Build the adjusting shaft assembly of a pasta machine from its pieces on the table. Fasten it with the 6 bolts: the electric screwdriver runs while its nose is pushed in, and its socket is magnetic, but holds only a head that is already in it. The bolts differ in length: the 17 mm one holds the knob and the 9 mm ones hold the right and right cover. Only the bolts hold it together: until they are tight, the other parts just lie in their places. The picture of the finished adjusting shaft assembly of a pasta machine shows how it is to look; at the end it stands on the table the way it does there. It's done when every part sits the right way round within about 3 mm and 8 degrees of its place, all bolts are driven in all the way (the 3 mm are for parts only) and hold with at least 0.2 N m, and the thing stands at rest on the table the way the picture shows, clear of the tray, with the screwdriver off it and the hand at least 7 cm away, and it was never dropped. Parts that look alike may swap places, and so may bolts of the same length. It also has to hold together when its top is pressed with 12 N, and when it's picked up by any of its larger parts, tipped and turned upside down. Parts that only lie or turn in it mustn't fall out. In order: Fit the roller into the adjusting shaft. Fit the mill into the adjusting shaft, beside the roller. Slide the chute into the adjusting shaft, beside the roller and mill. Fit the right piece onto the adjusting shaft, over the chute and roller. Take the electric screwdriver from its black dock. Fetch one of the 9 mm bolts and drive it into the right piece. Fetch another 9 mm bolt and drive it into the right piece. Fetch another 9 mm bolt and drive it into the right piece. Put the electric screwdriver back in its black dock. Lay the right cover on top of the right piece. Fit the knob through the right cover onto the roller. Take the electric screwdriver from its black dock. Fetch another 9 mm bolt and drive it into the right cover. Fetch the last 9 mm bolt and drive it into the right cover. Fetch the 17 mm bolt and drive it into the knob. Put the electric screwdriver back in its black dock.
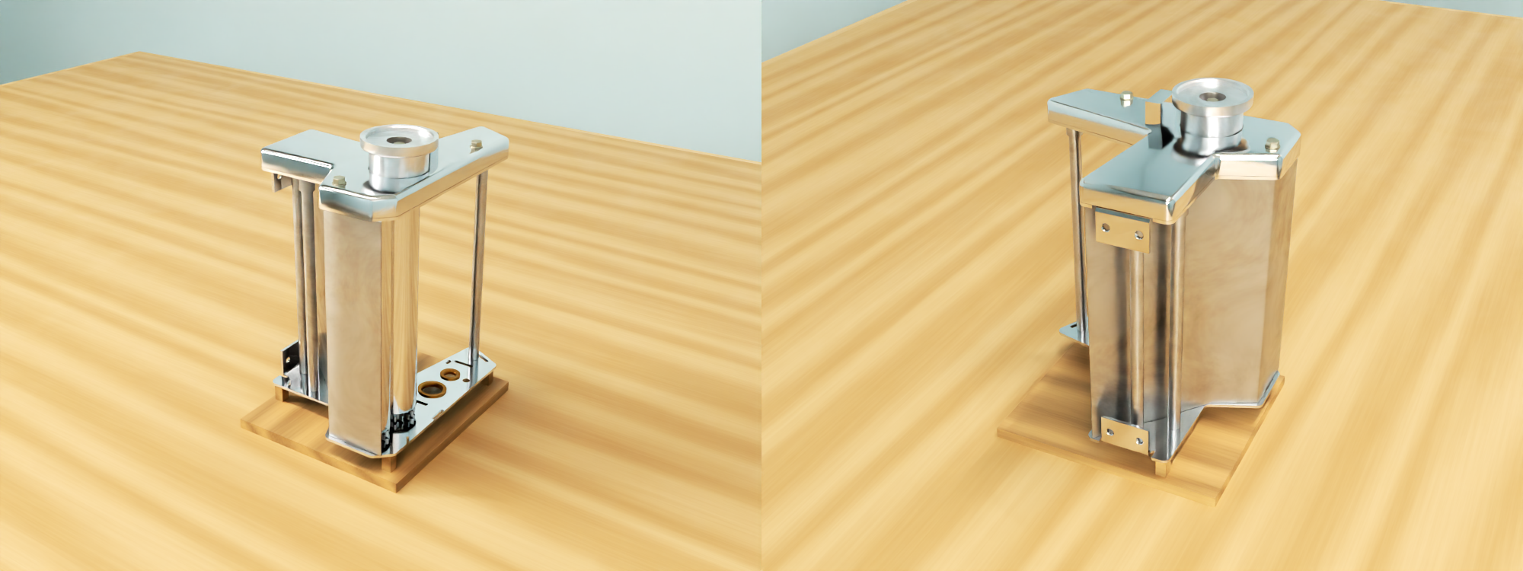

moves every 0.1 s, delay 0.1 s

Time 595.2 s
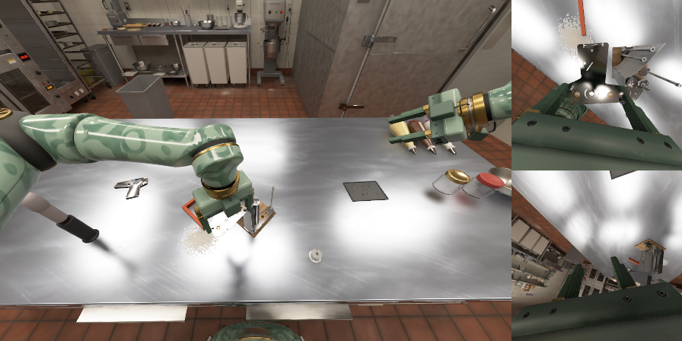C546 R595568350445566550482549415051e634539251 L484598300499600501584500553099e412538299 E500546

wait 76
L499501501
L498503503
L497507504
L498509502
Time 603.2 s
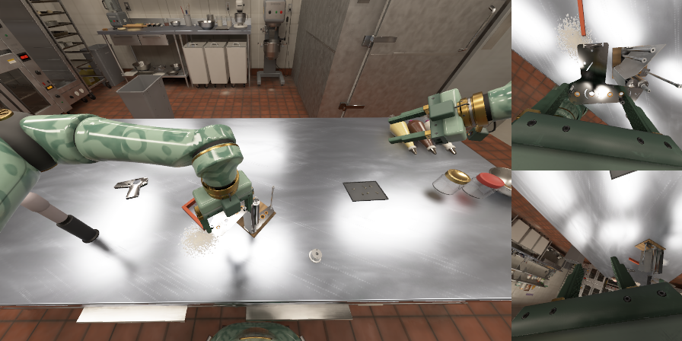C546 R595568350445566550482549415051e634539251 L484599301499600501584500554099e412539299 E500546

L499511500
L500512500
L500510500
L500506500
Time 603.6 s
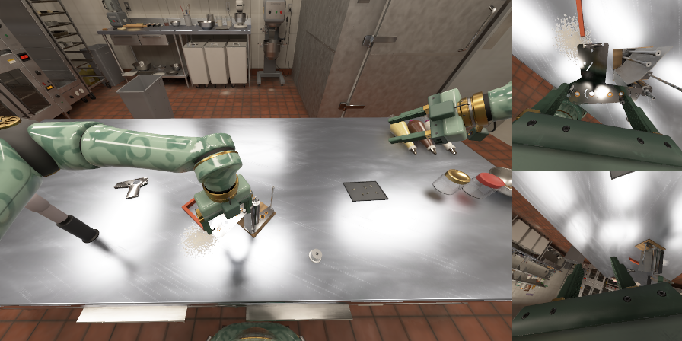C546 R595568350445566550482549415051e634539251 L483603302499600501584500554099e411542299 E500546

hold
L500501499
hold
L501500498
